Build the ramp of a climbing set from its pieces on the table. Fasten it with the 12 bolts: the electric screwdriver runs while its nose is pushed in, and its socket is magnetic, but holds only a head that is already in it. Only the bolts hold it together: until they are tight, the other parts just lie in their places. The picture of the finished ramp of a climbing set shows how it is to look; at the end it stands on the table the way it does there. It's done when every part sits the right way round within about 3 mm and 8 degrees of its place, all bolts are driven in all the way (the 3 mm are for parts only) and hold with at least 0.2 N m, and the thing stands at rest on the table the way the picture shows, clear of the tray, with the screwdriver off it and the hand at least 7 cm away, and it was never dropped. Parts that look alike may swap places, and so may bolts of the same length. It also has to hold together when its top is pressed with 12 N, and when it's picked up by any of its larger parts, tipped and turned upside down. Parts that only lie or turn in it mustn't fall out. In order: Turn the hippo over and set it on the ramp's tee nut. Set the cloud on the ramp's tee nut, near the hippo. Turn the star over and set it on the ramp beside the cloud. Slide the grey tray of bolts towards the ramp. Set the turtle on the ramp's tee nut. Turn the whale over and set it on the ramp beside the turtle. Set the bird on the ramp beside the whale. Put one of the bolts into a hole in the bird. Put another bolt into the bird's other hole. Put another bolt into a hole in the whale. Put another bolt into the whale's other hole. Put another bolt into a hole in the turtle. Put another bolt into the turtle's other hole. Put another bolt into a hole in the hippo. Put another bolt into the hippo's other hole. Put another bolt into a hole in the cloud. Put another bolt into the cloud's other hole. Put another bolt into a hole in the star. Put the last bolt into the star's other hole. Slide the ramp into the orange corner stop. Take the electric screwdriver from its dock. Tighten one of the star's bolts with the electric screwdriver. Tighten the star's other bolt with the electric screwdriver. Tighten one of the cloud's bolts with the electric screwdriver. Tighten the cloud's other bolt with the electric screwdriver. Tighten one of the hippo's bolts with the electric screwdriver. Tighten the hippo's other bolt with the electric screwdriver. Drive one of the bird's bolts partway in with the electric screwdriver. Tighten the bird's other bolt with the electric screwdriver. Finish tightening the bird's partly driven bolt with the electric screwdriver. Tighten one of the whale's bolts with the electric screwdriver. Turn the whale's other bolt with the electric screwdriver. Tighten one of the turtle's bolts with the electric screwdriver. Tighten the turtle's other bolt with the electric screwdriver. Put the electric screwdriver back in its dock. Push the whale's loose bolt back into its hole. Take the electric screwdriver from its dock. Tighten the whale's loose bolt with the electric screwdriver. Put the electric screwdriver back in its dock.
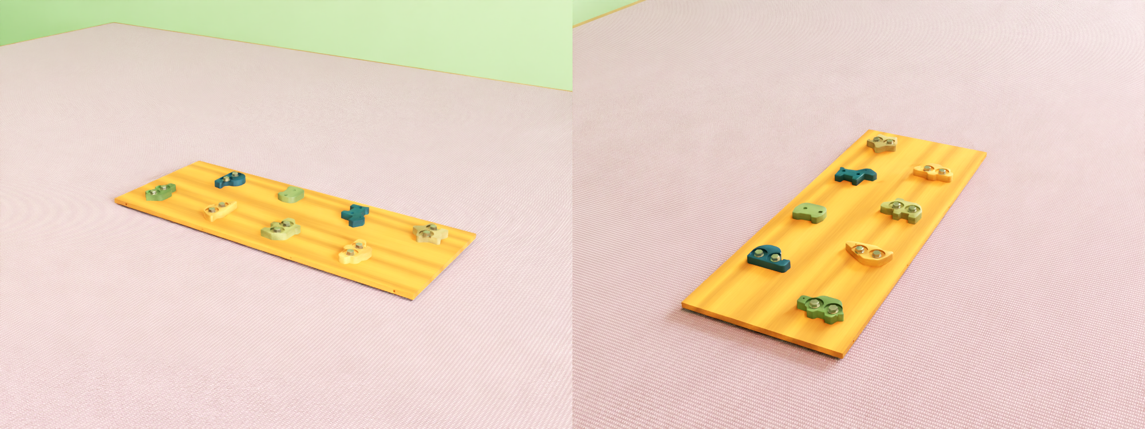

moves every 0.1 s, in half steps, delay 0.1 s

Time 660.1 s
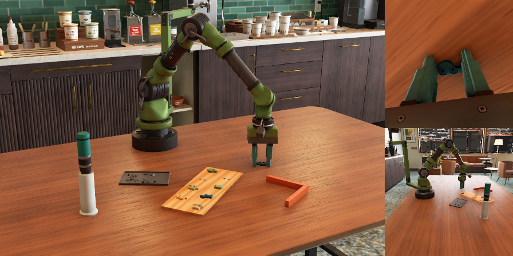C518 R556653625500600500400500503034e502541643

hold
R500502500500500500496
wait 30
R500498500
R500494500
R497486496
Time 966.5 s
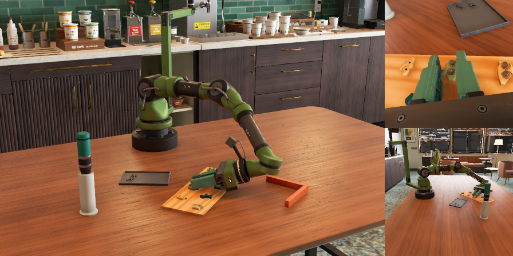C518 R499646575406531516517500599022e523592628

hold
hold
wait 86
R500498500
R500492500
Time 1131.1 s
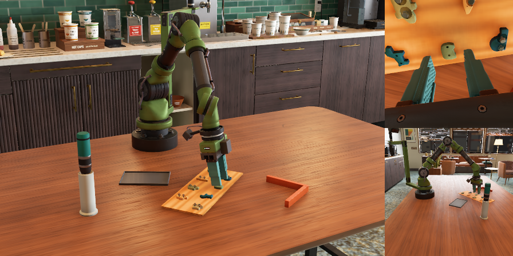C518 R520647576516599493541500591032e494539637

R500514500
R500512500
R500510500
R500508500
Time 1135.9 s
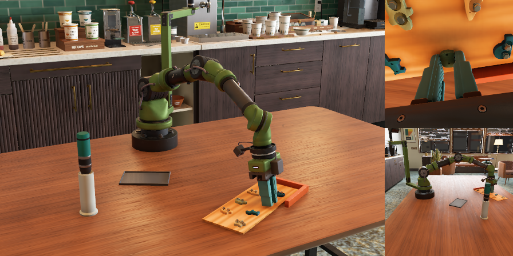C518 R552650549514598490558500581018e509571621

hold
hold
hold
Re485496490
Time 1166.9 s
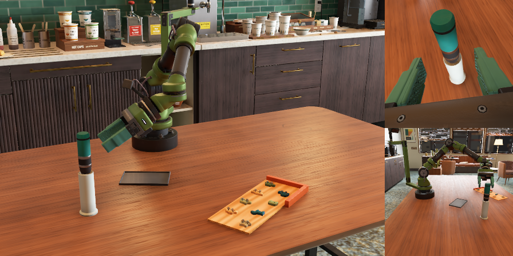C518 R442606545420553472467500595066e494544632

R473518491500500500504
R471518490
R473518491
R475516492
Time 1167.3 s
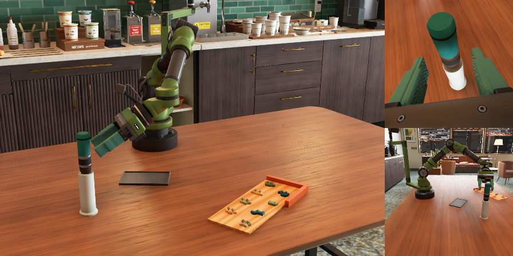C518 R437609543420553472467500595060e493545629

R478514491
R479514492
R481512493
R485510495500500500490
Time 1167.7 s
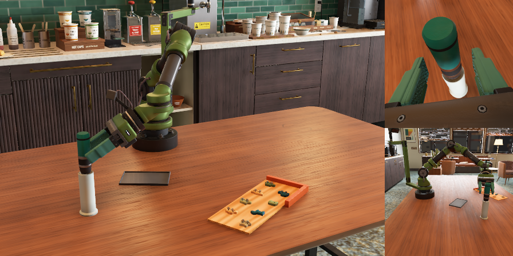C518 R431613541420553472467500595060e491548626

R490506497
hold
hold
R500500500500500500460
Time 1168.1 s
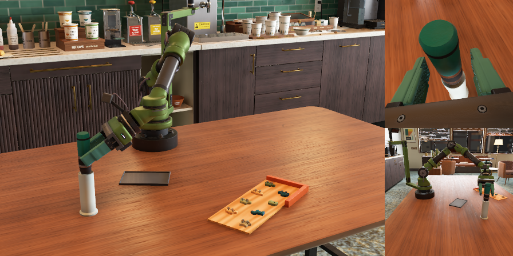C518 R429614541420553472468500595050e490548625

R500500500500500500460
R500500500500500500463
hold
hold
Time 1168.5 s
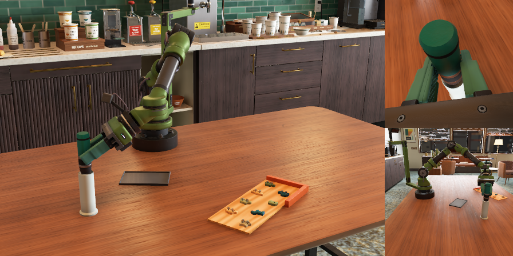C518 R429614541420553472468500595032e490548625

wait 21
R500498500
R500492500
R498480499
R500464500
R500448500
R501432498
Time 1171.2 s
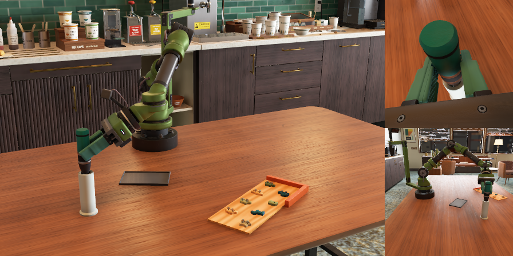C518 R429610541420553473468500595032e489547626

R500426500
R500426500
R501432498
R504438497
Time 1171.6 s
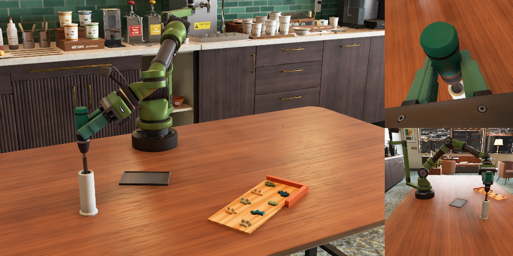C518 R429593541420553473468500595032e486541631

R508448497499498502500
R522462495499494502500
R541476494499490502500
R562488488499488502500
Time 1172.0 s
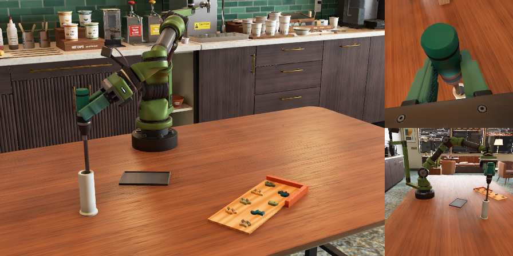C518 R433583540421553470465500594032e487538634

R579498486499484502500
R591506483499480502500
R598510482502478501500
R600512483502478501500
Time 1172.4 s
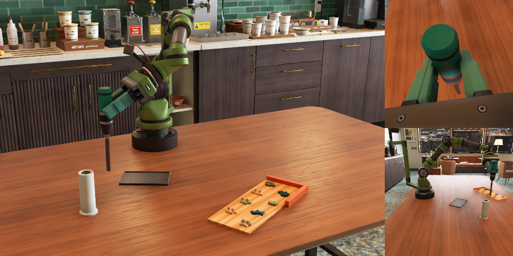C518 R451583536425552459453500588032e492539637

R600514483499478502500
R604518480499478502500
R603522477500478500500
R602522479500478500500
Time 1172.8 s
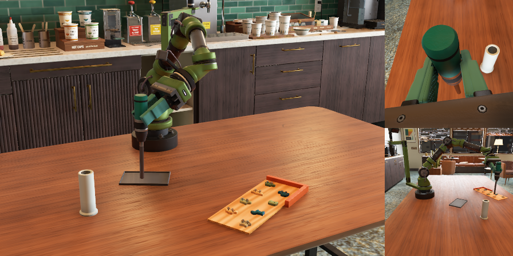C518 R473587532432551448439499579032e498542637

R602524479500478500500
R604524480498478499500
R603522482498478499500
R601522481500478500500
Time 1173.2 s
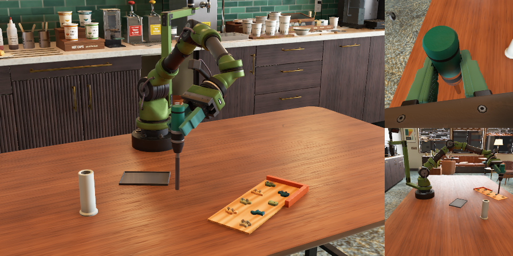C518 R496592528442551437426500568032e505548636

R602524479500478500500
R604526480501478498500
R600526483501478498500
R587526483498482499500
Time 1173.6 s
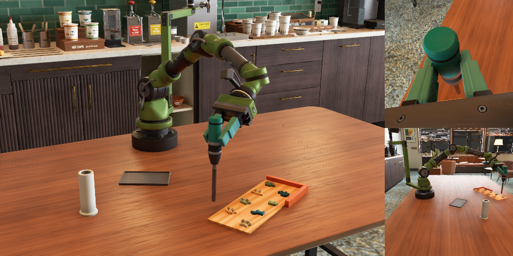C518 R519598523453552429416500555032e510557632

R571526484498484499500
R550526489500488500500
R531524491500492500500
R516522495
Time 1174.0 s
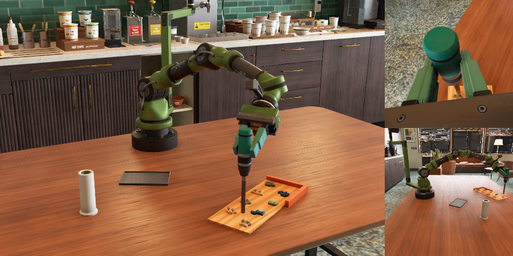C518 R532604520461552424411500546032e513565629

R505516498
R503510499
R501506498
hold
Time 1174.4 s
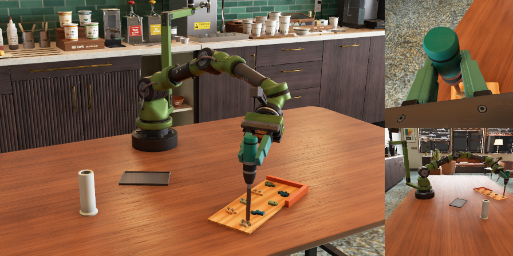C518 R534608520462552424411500545032e514566628

hold
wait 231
R502500501
R502504501
R499506502
